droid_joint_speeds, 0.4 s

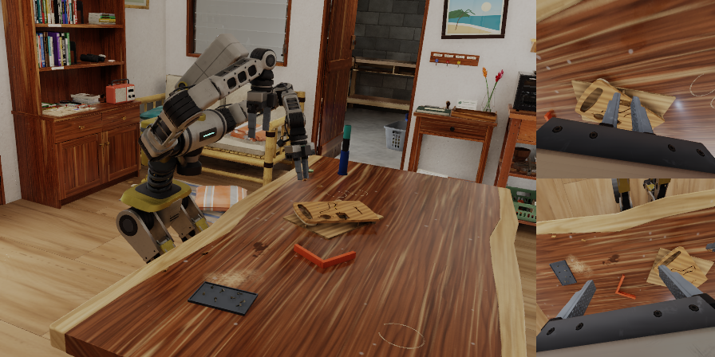R joints 129 35 -86 91 -56 115 -120, 374 -154 343, 1 -1 -100, -7 100 -1, 110. L joints 125 53 -120 122 -84 65 -142, 417 180 113, 26 -14 -96, 46 89 0, 20. Torso joints 268. Base. Camera 952 -1479 669, -36 88 -31, 92 39 6

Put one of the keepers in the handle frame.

[0.07, 0.19, -0.06, 0.14, 0.05, 0.01, 0.11, 0.00, -0.11, -0.22, 0.08, -0.14, 0.04, -0.06, -0.06, 1.00, 0.003, 0.002, -0.001, 0.032]
